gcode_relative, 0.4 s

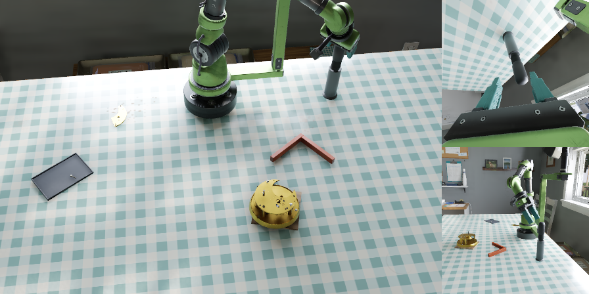R 63 373 991, -47 29 -84, -68 -72 13, 60. Camera 1229 -98 1974, -64 7 -76, 11 99 0

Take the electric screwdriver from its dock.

G91 G1 X-16.7 Y0.1 Z-12.0 A6.2 B-2.7 C8.2 S59.9
